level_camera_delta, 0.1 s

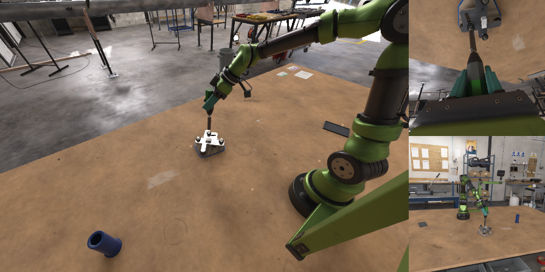R 12 338 526, -56 83 6, -10 0 -99, 38. Camera 550, 0 70 71, 100 0 0

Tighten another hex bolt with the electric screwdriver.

R500503501500500500494
